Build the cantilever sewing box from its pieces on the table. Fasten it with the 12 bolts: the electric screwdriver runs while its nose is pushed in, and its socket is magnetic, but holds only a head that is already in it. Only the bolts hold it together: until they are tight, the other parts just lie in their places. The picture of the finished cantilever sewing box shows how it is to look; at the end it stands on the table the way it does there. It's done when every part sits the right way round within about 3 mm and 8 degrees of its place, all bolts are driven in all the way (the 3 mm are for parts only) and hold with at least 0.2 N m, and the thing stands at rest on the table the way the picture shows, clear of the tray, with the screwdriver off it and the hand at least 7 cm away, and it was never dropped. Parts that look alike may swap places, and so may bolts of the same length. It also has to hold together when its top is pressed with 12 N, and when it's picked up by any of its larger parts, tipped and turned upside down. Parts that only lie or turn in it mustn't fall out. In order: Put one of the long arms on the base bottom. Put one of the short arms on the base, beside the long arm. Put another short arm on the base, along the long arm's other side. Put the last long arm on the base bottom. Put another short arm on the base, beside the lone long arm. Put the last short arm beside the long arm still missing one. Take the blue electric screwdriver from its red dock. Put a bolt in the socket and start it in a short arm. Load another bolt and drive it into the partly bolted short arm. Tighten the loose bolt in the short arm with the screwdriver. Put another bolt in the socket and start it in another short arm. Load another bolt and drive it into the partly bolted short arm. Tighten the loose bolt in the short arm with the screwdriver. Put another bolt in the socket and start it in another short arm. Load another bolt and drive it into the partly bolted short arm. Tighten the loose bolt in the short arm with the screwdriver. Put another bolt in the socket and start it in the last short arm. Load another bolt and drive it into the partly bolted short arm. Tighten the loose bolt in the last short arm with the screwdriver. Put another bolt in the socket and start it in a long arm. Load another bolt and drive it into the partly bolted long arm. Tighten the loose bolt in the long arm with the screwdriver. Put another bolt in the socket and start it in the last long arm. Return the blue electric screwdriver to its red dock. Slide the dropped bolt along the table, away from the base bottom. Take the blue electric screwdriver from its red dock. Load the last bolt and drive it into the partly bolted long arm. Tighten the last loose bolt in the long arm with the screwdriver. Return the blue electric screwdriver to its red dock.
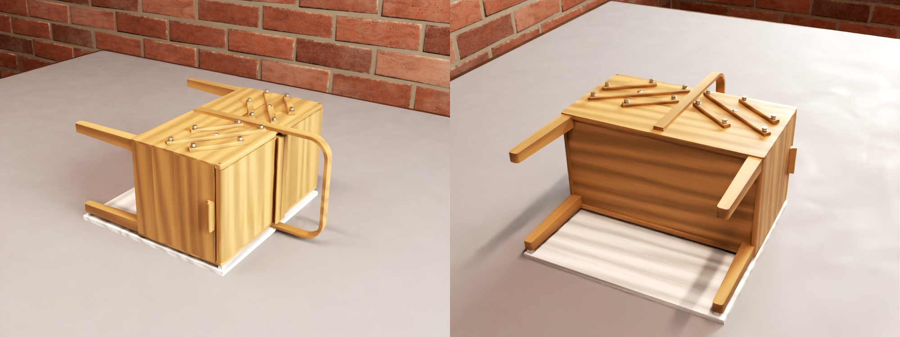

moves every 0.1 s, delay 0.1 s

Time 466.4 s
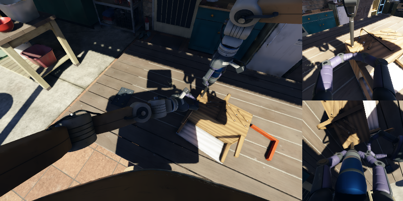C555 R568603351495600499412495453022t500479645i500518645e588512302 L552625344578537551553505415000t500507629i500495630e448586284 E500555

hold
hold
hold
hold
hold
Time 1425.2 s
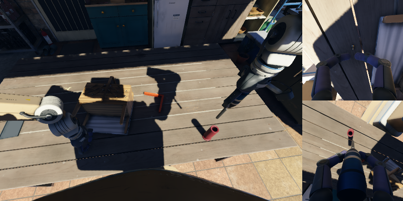C555 R570590316495600500412495453024t500479645i500520645e615504285 L424663295498600495515506599008t500513630i500488630e385555288 E500555

R457490523
R456492522
R455492520
R455492520e452498513
R455493521
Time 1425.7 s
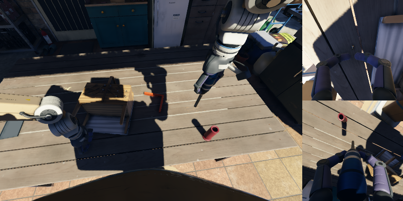C555 R548586328495600499412495453024t500479645i500520645e592500295 L424663294498600495515506599008t500513630i500488630e385555287 E500555

R459493520
R463493519 L500498499
R472494515
R480496509
R490497504
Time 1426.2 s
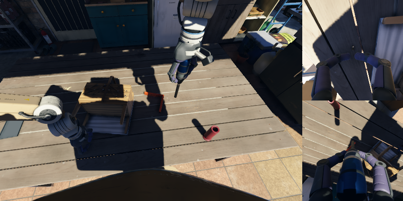C555 R528583338495600499412495453024t500479645i500520645e569501298 L424662294498600495514506599008t500513630i500488630e385555287 E500555

hold
hold
hold
hold
hold
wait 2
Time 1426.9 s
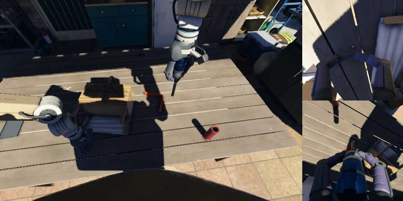C555 R527583339495600500412495453024t500479645i500520645e565501298 L424662294498600495515506599008t500513630i500488630e385555287 E500555

hold
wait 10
L500502499501501503500
L499508499502503508500
L499512500502504511500
L498512501502504512500
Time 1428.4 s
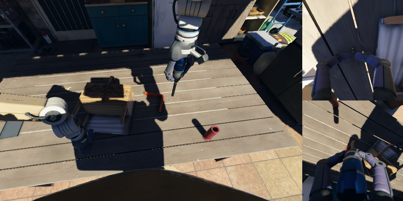C555 R527583339495600500412495453024t500479645i500520645e565501299 L423665294491600496517505598008t500513630i500488630e388556289 E500555

L499508500501502510500
L500503499501501505500
hold
hold
hold
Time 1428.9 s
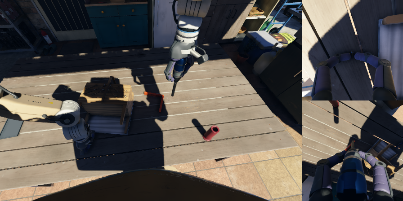C555 R526583339495600500412495453024t500479645i500520645e565501298 L422668295481598498519506598008t500513630i500488630e396560293 E500555

hold
L501500499
L501501499
L501502499
L501502499
L501502499
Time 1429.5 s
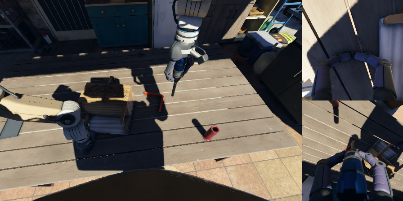C555 R526583339495600500412495453024t500479645i500520645e565501298 L422670295481598498519506598008t500513630i500488630e396561293 E500555

L501498499
hold
L500498499
hold
hold
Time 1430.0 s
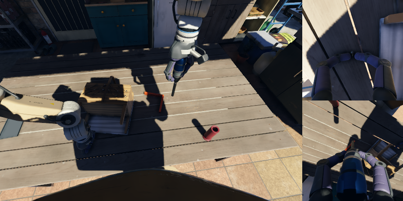C555 R526583339495600500412495453024t500479645i500520645e565501298 L422670295481598498519506598009t500513630i500488630e396561293 E500555

hold
Lt500496500i500503500
Lt500494500i500505500
hold
Lt500496500i500505500
Lt500501500i500501500
Lt500499499i500504498
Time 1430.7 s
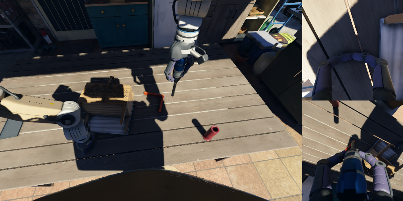C555 R526583339495600500412495453024t500479645i500520645e565501298 L422670295481598498519506598000t500507630i500493631e396561293 E500555

Lt500498498i500505497
Lt500497498
hold
hold
hold
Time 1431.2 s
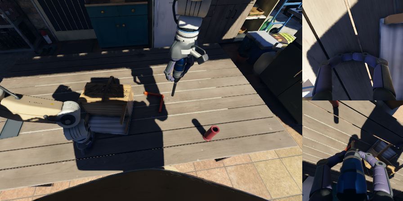C555 R526583339495600500412495453024t500479645i500520645e565501298 L422670295481598498519506598000t500507630i500493630e396561293 E500555

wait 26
Li500505497
hold
L501496499
L501491499
L500483499502496498500
L500474499504487492500
L500465499506478485500
L499459499507470479500
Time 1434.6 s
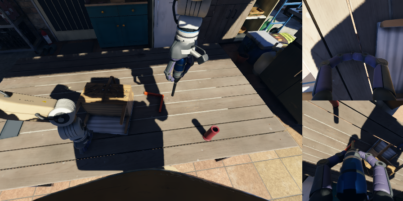C555 R526583339495600500412495453024t500479645i500520645e565501298 L423663295486599500511502599000t500507630i500494630e390557290 E500555

L499455499507465475500
L501453500505463473500
L506456500501464472500
L513460503498465472500
L518467505496467474500
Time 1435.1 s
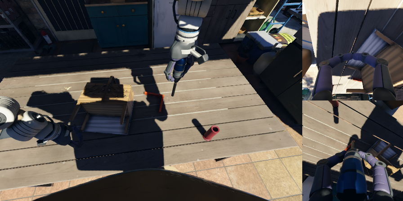C555 R527583339495600500412495453024t500479645i500520645e565501299 L426641297525596512452501588000t500507630i500494630e366545264 E500555

L523474506494468475500
L528479508492469475500
L531484509491471476500
L534487510490472477500
L536490510488474477500e505507513
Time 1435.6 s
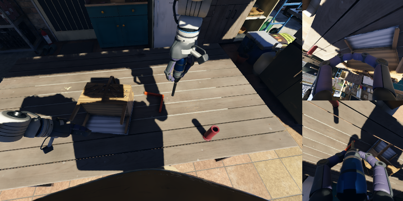C555 R527583339495600500412495453024t500479645i500520645e565501299 L441626304556579527420543542000t500507630i500494630e363545255 E500555

L537492510487475477500
L537493510487476477500
L538493509486477476500
L538493509485478476500
L539493509484480476500e514520520
